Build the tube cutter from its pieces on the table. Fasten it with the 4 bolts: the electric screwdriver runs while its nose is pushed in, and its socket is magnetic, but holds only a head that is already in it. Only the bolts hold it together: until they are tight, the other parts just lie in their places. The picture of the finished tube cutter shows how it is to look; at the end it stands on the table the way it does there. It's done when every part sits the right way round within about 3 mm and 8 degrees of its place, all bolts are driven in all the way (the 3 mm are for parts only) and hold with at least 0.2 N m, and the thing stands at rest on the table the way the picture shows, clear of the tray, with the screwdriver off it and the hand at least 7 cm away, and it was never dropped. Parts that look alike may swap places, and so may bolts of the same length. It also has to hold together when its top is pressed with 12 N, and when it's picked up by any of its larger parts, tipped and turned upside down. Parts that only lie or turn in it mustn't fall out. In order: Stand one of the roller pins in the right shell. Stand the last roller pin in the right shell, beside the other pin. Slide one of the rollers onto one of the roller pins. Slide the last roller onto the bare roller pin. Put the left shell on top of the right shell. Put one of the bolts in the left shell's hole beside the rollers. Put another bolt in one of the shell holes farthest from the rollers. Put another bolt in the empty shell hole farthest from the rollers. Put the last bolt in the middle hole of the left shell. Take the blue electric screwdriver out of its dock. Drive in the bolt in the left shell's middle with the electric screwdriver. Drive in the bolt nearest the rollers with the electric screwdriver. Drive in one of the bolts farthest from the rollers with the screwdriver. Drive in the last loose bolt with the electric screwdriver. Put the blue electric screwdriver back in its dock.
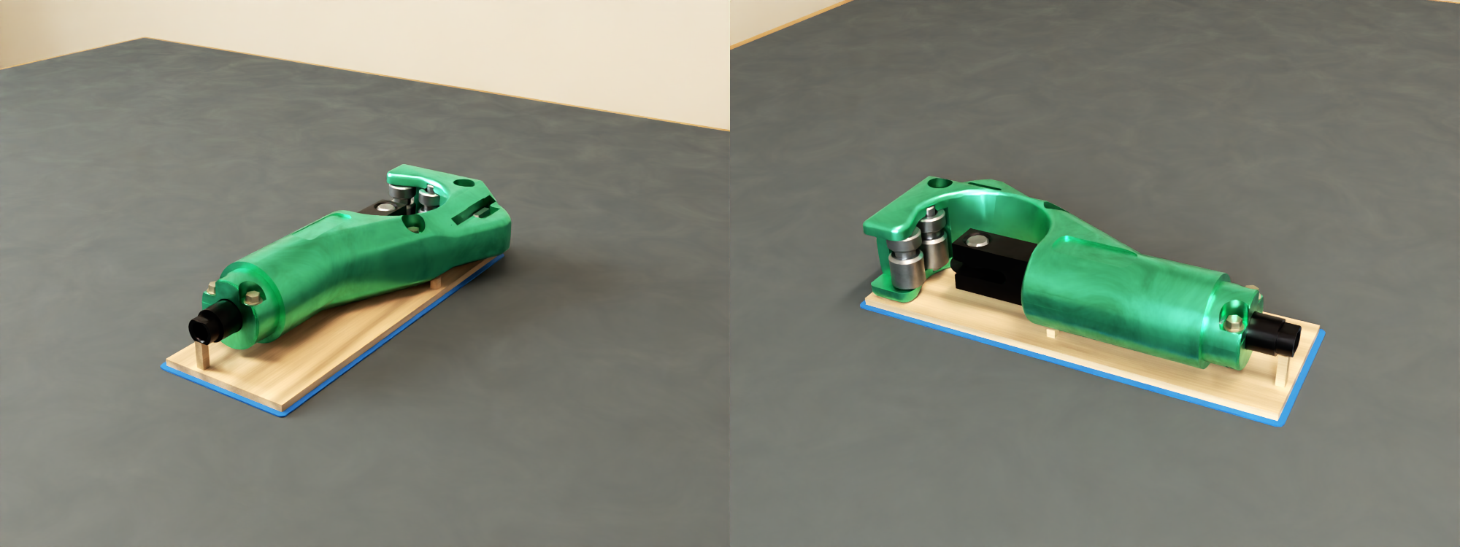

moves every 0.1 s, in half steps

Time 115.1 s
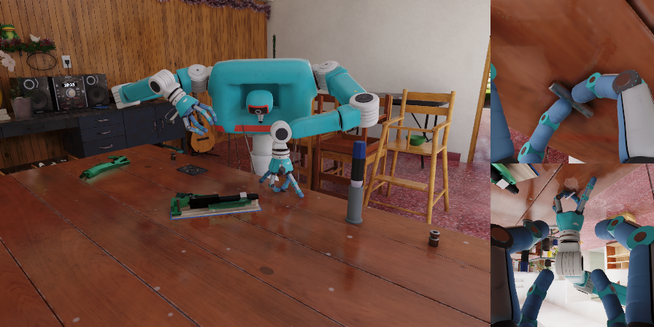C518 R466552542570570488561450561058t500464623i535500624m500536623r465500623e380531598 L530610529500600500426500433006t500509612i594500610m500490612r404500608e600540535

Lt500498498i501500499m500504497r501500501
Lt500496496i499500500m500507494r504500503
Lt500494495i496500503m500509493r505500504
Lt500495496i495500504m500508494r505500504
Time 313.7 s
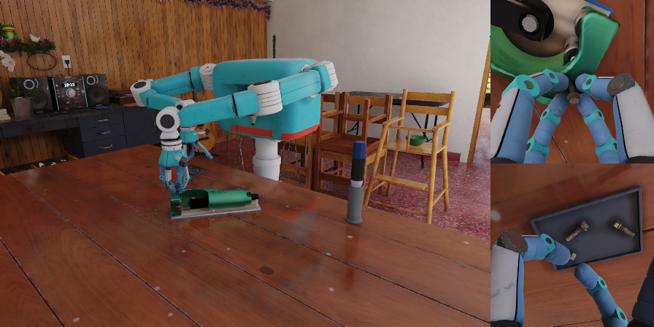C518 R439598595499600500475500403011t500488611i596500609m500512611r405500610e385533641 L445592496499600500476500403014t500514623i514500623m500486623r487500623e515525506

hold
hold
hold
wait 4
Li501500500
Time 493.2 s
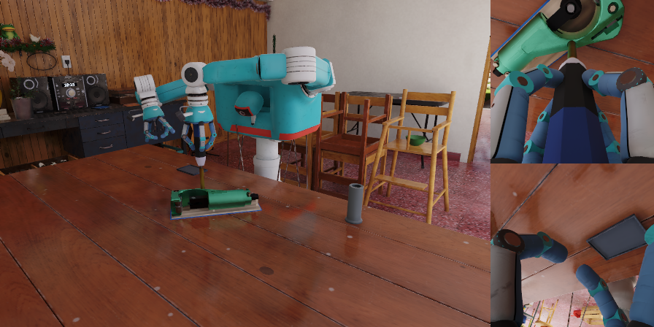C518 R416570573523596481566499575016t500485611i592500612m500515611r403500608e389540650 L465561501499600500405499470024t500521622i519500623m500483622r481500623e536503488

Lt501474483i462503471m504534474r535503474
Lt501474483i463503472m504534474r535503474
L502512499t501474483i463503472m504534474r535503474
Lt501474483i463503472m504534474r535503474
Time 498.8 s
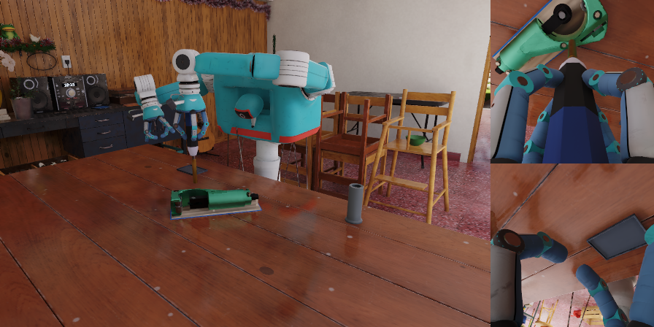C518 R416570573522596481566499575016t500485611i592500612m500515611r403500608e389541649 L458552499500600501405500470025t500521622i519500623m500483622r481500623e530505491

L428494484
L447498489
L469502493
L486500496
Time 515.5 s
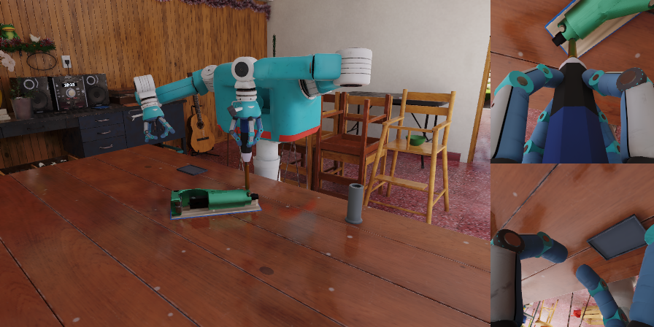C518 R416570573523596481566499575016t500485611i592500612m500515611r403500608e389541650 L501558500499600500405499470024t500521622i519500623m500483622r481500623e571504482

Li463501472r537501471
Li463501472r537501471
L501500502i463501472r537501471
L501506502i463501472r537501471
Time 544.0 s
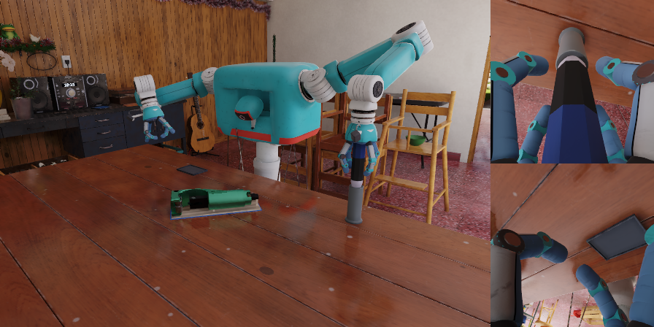C518 R416570573523596481566499575016t500485611i592500612m500515611r403500608e388542649 L577571471499600500405499470059t500537623i537500623m500465623r464500623e625488518

hold
hold
L502494499
L502480499
L502462501
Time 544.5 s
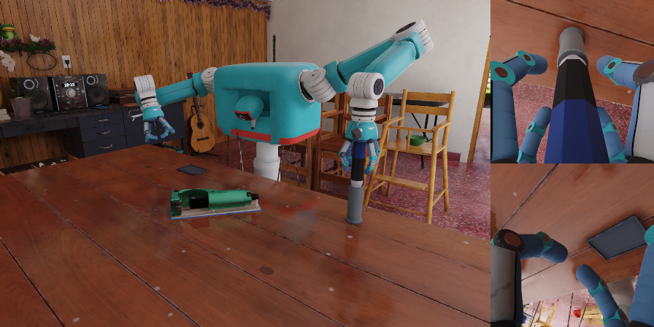C518 R416570573523596481566499575016t500485611i592500612m500515611r403500608e388542649 L577568471499600500405499470061t500537623i538500623m500463623r462500623e625487518

L502438501
L501418502
L501408502
L499408502
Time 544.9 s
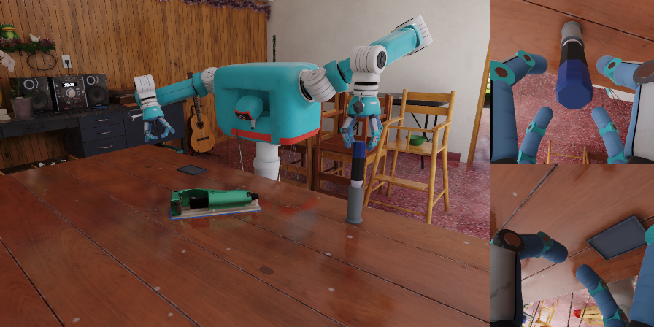C518 R416570573523596481566499575016t500485611i592500612m500515611r403500608e388542649 L577551471499600499405498470061t500537623i538500623m500463623r462500623e627484523

L499428502
L500454500
L500476500
hold
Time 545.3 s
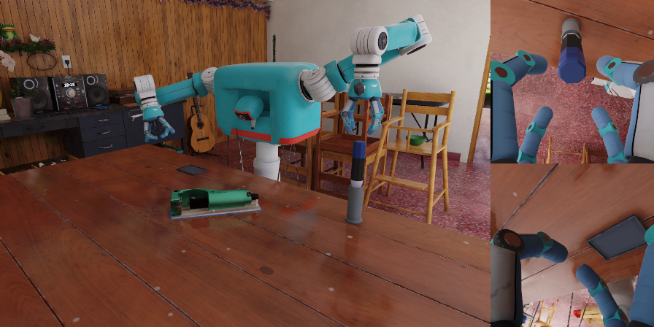C518 R416570573523596481566499575016t500485611i592500612m500515611r403500608e388542649 L577542471499600499405499470061t500537623i538500623m500463623r462500623e627483524

hold
hold
hold
hold
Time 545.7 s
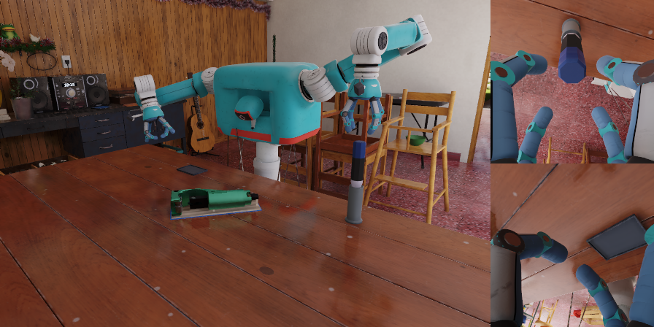C518 R416570573523596481566499575016t500485611i592500612m500515611r403500608e388542649 L577542471499600499405499470061t500537623i538500623m500463623r462500623e627483524

hold
hold
hold
hold
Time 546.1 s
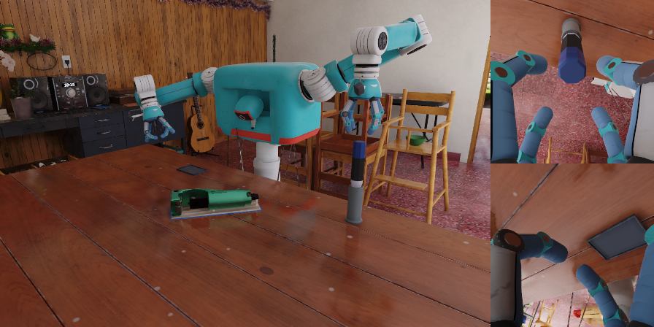C518 R416570573523596481566499575016t500485611i592500612m500515611r403500608e388542649 L577542471499600499405499470061t500537623i538500623m500463623r462500623e627483524

done
